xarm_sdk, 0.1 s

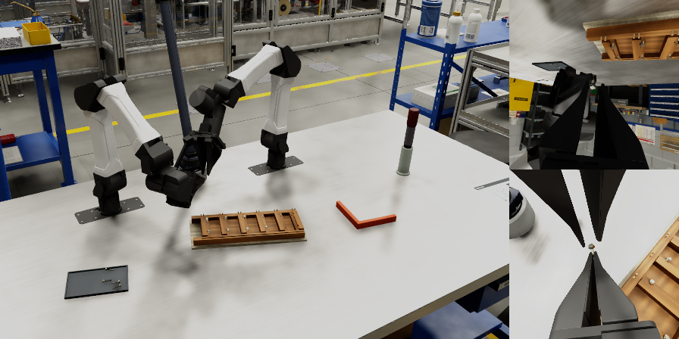R 212 -66 119, -25 77 -59, 88 44 20, 2. L 198 -44 133, 51 -53 -67, 76 65 6, 14. Camera 1417 -640 873, -75 47 -48, 52 85 2
right.set_servo_cartesian([212.5, -66.1, 118.6, 161.4, -51.8, 131.5])
right.set_gripper_position(19)
left.set_servo_cartesian([197.5, -43.6, 132.6, 175.2, 47.5, 127.3])
left.set_gripper_position(159)

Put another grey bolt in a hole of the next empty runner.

right.set_servo_cartesian([212.7, -66.2, 118.6, 161.4, -51.8, 131.5])
right.set_gripper_position(0)
left.set_servo_cartesian([199.1, -46.5, 129.6, 175.4, 47.7, 127.0])
left.set_gripper_position(92)
